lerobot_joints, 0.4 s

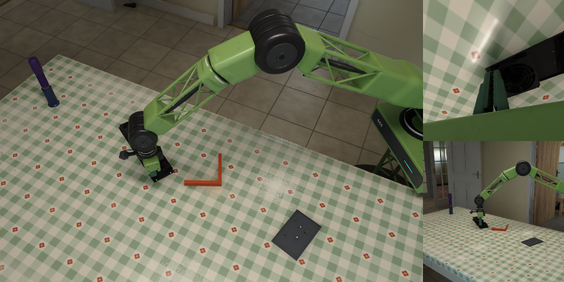R joints 2 59 73 0 48 168, 1048 -30 24, 0 0 -100, 17 -99 -1, 4. Torso joints 605. Base. Camera 978 693 1084, -12 -61 -78, -98 19 0
{"j1.pos": 1.8, "j2.pos": 59.2, "j3.pos": 72.8, "j4.pos": 0.2, "j5.pos": 48.0, "j6.pos": 168.2, "grip.pos": 4, "t1.pos": 604.9, "forward.pos": 0.0, "left.pos": 0.0, "turn_left.pos": 0.0}

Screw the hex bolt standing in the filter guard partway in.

{"j1.pos": 1.8, "j2.pos": 59.2, "j3.pos": 72.8, "j4.pos": 0.2, "j5.pos": 48.0, "j6.pos": 168.2, "grip.pos": 19, "t1.pos": 604.9, "forward.pos": -0.1, "left.pos": 0.0, "turn_left.pos": 0.0}
